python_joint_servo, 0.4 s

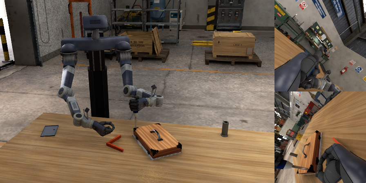R joints 4 53 -48 24 124 -52 -1, 644 73 99, -27 96 -10, 92 22 -32, 0, tips 18 40 106, 19 50 107, 7 45 62, -10 43 56, -22 42 51. L joints 8 47 31 47 75 -98 -3, 600 158 251, -26 -96 6, -96 25 -12, 0, tips 64 -96 80, 22 -35 71, 5 -34 72, -11 -32 71, -29 -45 76. Torso joints 555. Base. Camera 2255 -41 946, -92 15 -35, 17 99 -1
right.servo_j([0.066, 0.932, -0.837, 0.425, 2.169, -0.902, -0.012])
right.gripper.move(0.000)
right.move_thumb(0.018, 0.040, 0.106)
right.move_index(0.019, 0.050, 0.107)
right.move_middle(0.007, 0.045, 0.062)
right.move_ring(-0.010, 0.043, 0.056)
right.move_little(-0.022, 0.042, 0.051)
left.servo_j([0.136, 0.814, 0.540, 0.823, 1.312, -1.710, -0.058])
left.gripper.move(0.000)
left.move_thumb(0.064, -0.096, 0.080)
left.move_index(0.022, -0.035, 0.071)
left.move_middle(0.005, -0.034, 0.072)
left.move_ring(-0.011, -0.032, 0.071)
left.move_little(-0.029, -0.045, 0.076)
torso.move(0.555)
base.move(0.000, 0.000, 0.000)

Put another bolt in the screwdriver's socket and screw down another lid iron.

right.servo_j([0.065, 0.933, -0.837, 0.422, 2.170, -0.902, -0.013])
right.move_thumb(0.018, 0.045, 0.104)
right.move_index(0.020, 0.046, 0.105)
right.move_middle(0.007, 0.044, 0.063)
right.move_ring(-0.011, 0.043, 0.056)
right.move_little(-0.021, 0.042, 0.051)
left.servo_j([0.140, 0.814, 0.536, 0.810, 1.307, -1.707, -0.075])
left.move_index(0.022, -0.037, 0.065)
left.move_middle(0.005, -0.037, 0.064)
left.move_ring(-0.011, -0.036, 0.065)
left.move_little(-0.029, -0.045, 0.074)
